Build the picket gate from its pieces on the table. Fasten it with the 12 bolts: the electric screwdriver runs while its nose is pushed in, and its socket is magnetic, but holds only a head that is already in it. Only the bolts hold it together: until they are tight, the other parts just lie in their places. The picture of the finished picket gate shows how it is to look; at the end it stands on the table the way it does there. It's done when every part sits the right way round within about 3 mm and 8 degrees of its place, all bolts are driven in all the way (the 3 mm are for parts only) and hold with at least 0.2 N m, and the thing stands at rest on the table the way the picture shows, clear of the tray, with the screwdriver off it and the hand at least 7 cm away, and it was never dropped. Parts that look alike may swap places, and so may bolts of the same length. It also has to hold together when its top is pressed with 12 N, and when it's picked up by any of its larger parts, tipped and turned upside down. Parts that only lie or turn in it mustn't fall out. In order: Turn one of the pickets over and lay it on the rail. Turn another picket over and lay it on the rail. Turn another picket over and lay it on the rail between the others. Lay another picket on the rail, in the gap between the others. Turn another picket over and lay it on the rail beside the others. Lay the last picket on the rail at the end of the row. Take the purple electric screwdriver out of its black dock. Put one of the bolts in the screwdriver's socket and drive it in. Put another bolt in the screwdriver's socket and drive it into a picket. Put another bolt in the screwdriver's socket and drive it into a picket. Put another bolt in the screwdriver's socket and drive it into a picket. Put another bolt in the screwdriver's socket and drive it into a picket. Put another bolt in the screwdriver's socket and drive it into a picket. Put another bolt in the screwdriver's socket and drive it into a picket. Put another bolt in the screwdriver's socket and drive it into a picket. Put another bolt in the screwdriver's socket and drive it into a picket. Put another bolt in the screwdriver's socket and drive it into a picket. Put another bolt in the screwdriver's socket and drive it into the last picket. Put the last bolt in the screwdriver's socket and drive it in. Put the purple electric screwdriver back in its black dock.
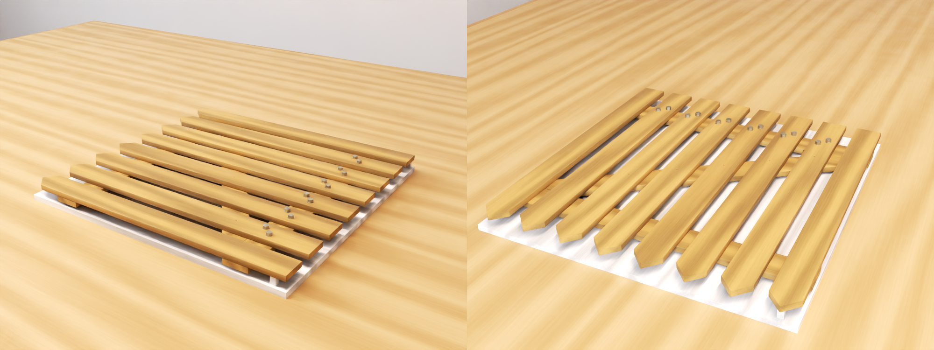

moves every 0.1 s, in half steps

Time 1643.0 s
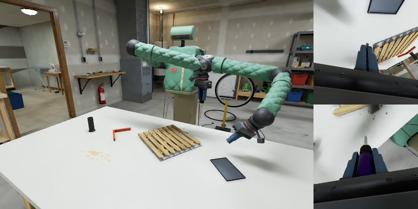C518 R578573491502600501455500589030e463489539 L603617435445578530417447483002e712534509

L499488575471554548500
L495488576469554549500
L491486576467550551500
L487488575466546553500
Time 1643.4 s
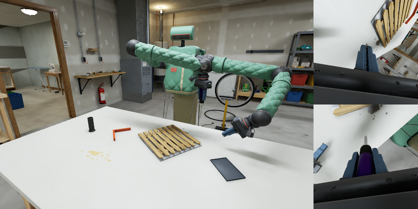C518 R578573491502600501455500589030e463489539 L602615449433565537439424522002e719533517

L483488574462544554500
L479488575460542554500
L474488577458540556500
L469490572457534558500e498508500
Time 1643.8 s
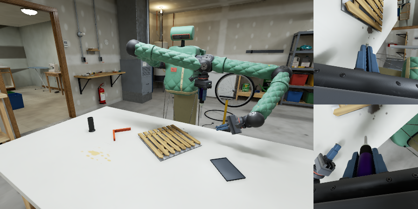C518 R578573491502600501455500589030e463489539 L597613467422545544490422562002e722533521

L468492569455530557500
L464494567454528557500
L462500566453524559500
L458500564453520561500
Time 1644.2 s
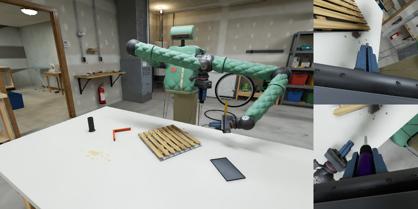C518 R578573491502600501455500589030e463489538 L589613481415525547531451582002e723534522

L461500560451516558500
L464498555456512553500
L470500545464510544500
L478498533474506530500
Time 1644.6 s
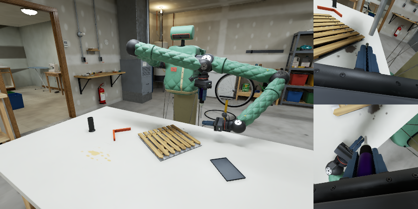C518 R578573491502600501455500589030e463489538 L582613491414508550549491587002e721541521

L486498522484502520500
L494498511492500509500
hold
L500496502
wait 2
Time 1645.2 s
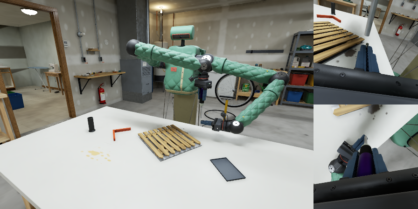C518 R578573491502600501455500589030e463489538 L581614493413506549549498587002e720543521

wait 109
R499496504
R503500505
R508504503
R510508504
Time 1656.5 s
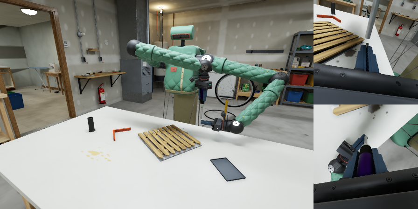C518 R579574491502600501455500589030e464490538 L581614493413506549549498587002e720543521

R509508506
R505508505
R502506502
R500506502
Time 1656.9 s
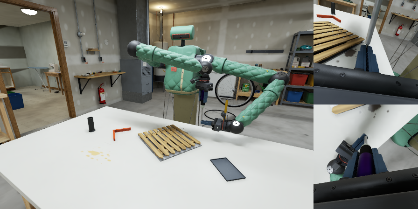C518 R580577491502600501455500589030e465491537 L581614493413506549549498587002e720543521

R499504504
R499506504
R499508504
R499508504
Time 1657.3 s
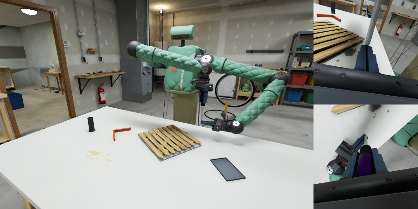C518 R580578491502600501455500589030e465492537 L581614493413506549549498587002e720543521

R499508504498502500500
hold
hold
R500500502
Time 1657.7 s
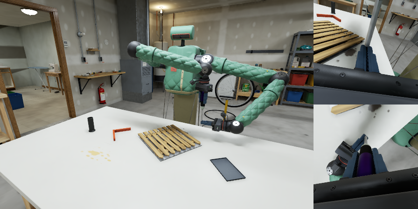C518 R580579491502600501456500590030e465492537 L581614493413506549549498587002e720543521

hold
hold
L499492504500500502506
hold
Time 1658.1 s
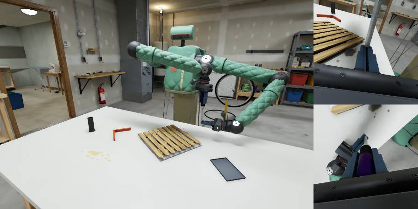C518 R580579491502600501455500590030e465492537 L581614493413506550550499587003e720543521

hold
hold
hold
L500494502
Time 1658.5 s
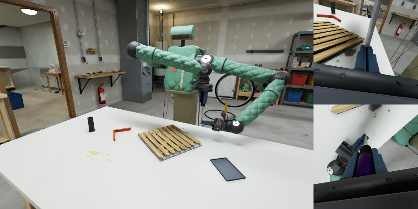C518 R580579491503600501456500590029e465492537 L581614493413506549549499587003e720542521

hold
hold
R499502504500500500500
hold
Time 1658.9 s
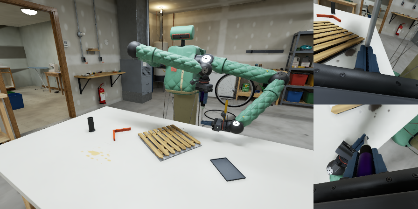C518 R580579491502600501455500589030e465492537 L581614493413506549549499587003e720543521

hold
hold
hold
hold
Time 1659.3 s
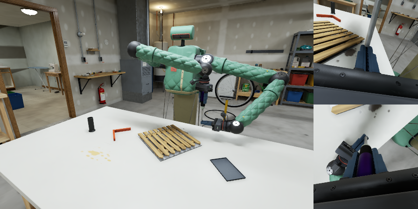C518 R580579491502600501455501589029e465492537 L581614493413506550550499587003e720543521

hold
hold
hold
hold
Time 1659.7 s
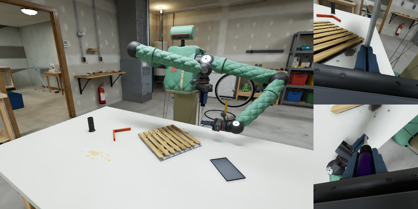C518 R580579491503600501455500589030e465493537 L581614493413506549549499587003e720543521

hold
hold
hold
R497500504
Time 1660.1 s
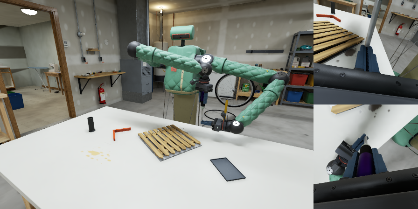C518 R580579491502600501455501589030e465492537 L581614493413506550550499587003e720543521

hold
hold
hold
hold
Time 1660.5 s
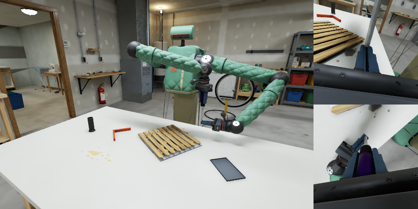C518 R580579491503600501455500589030e465492537 L581614493413506549549499587003e720543521

hold
hold
hold
hold
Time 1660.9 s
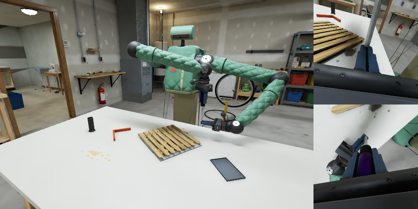C518 R580579491502600501455500589029e465492537 L581614493413506549550499587003e720543521

hold
hold
hold
hold
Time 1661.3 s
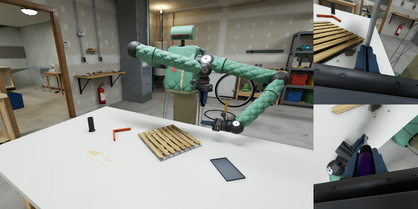C518 R580579491502600501455500589030e465492537 L581614493413506549549499587003e720543521

hold
hold
hold
hold
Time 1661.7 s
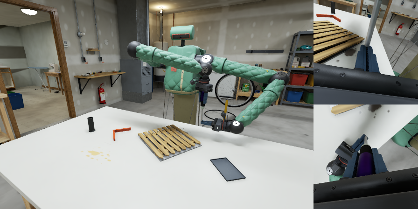C518 R580579491502600501455500589030e465492537 L581614493413506550550499587003e720543521

hold
hold
hold
hold
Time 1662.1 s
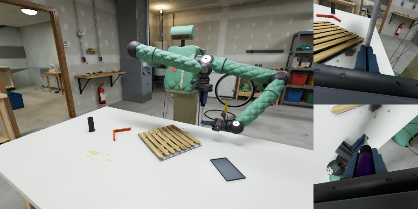C518 R580579491502600501455500589030e465492537 L581614493413506550550499587003e720543521

hold
hold
hold
hold
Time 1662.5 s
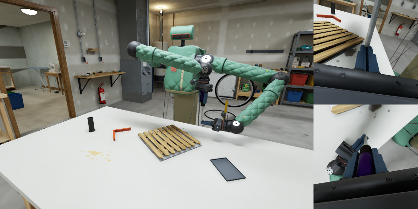C518 R580579491502600501455500589030e465492537 L581614493413506549549499587003e720543521

hold
hold
hold
hold
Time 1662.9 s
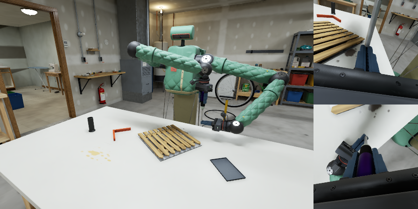C518 R580579491502600501455500589030e465492537 L581614493413506549549499587003e720543521

hold
hold
hold
hold
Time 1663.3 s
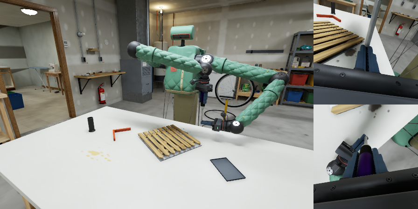C518 R580579491502600501455500589030e465492537 L581614493413506549549499587003e720543521

hold
hold
hold
hold
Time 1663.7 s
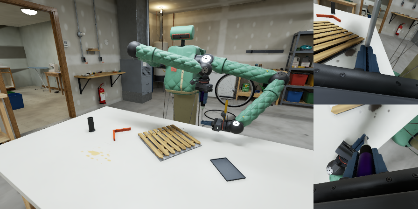C518 R580579491503600501455500589030e465492537 L581614493413506549549499587003e720543521

hold
hold
hold
hold
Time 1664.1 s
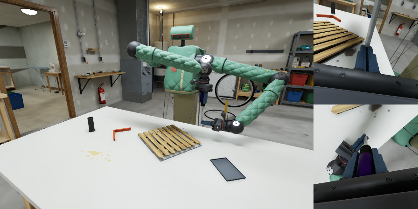C518 R580579491503600501455500589030e465492537 L581614493413506549549499587003e720543521

hold
hold
hold
hold
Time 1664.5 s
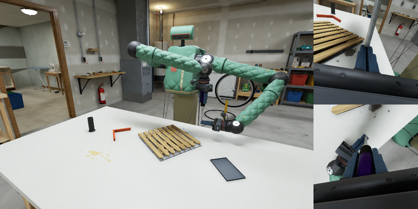C518 R580579491502600501455501589030e465492537 L581614493413506549549499587003e720543521

L497494504500500500514
L497494504500500500506
L500494502
hold
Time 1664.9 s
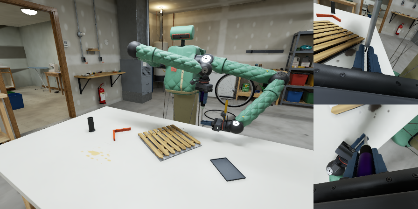C518 R580579491502600501455500589030e465492537 L581614493413507549550499587008e720543521

hold
R499498504
R499494504
R499488504 L500494502
R499482504 L504494501
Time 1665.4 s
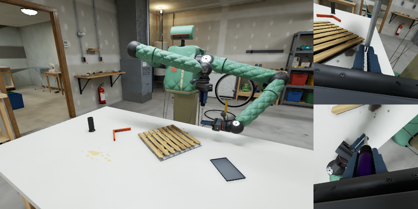C518 R580578491502600501455500590030e465492537 L581614493413506550550499587008e720542521

R497472504 L511496496
R491466505 L517494493
R478468508 L527484486
R461476512e478490512 L536474480
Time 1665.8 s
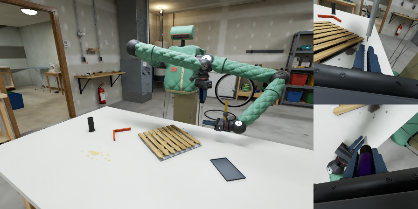C518 R579573491502600501455500589030e462489539 L584613491413506549549499587008e722540522

R443486514 L547464474e509476506
R425494521 L558454470
R413506523 L563448466
R410516527 L562454468500502502526
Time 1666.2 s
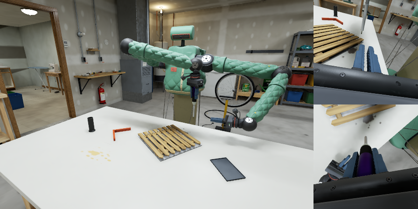C518 R564572495503600500455501590030e449487545 L597604484413506549549499587008e726532526

R406524526 L556462469
R408528525 L545474475500500500532
R413534523e441522534 L526484488
R413538523 L515490495
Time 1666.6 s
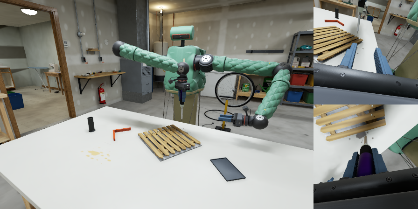C518 R544579500503600501455501590030e433490554 L607598478413506550550499587040e728527529

R423540521 L504496501
R432542519
R451538516
R464534510
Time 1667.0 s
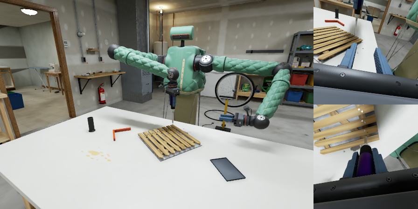C518 R530589503503600501455500590030e422496561 L607598478413506550550499587040e729528529

R481522507
R493512505e503510494
R499504504
hold
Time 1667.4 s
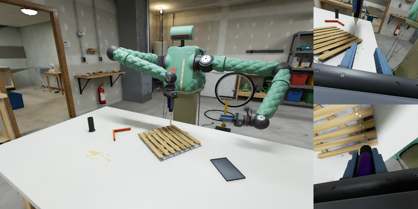C518 R528593504502600501455500590030e421497562 L607598478413506550550499587040e728527529

hold
hold
hold
hold
L500496502
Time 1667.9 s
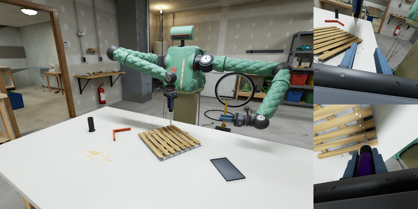C518 R527593504502600501455500590030e421497562 L607598478413506550550499587040e728527529

hold
hold
hold
hold
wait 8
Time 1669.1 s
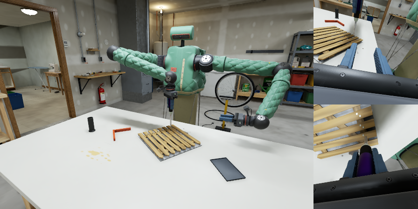C518 R528593504502600501455500590030e421497562 L607598478413506550550499587040e728527529

hold
hold
hold
hold
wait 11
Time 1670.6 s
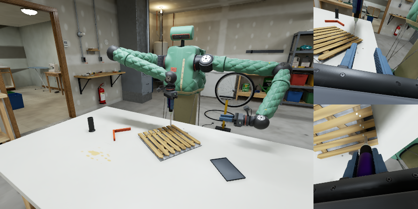C518 R528593504502600501455500590030e421497562 L607598478413506550550499587040e728527529

hold
hold
hold
hold
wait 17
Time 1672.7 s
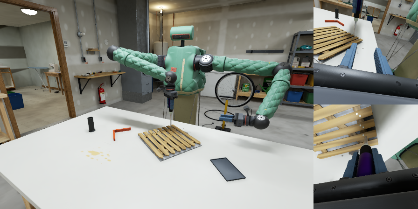C518 R528593504502600501455500590030e421497562 L607598478413506550550499587040e728527529

hold
hold
hold
hold
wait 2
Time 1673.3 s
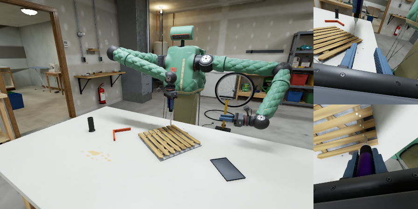C518 R528593504502600501455500590030e421497562 L607598478413506550550499587040e728527529

hold
hold
hold
hold
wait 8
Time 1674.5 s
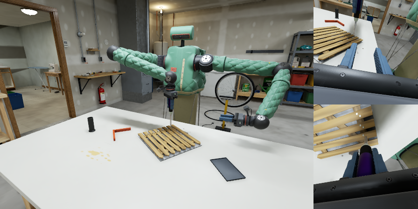C518 R528593504502600501455500590030e421497562 L607598478413506550550499587040e728527529

hold
hold
hold
hold
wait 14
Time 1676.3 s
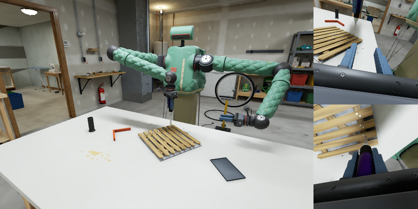C518 R528593504502600501455500590030e421497562 L607598478413506550550499587040e728527529

hold
hold
hold
hold
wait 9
